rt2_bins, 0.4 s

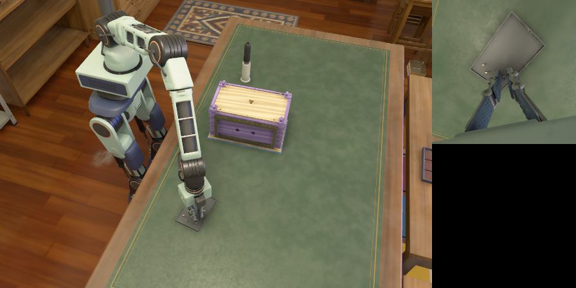R 460 -389 796, 0 0 -100, 70 71 0, 14. Base. Camera 738 -1001 2000, -20 60 -77, 95 31 -1

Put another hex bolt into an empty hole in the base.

0 126 127 120 128 128 122 230 128 128 128
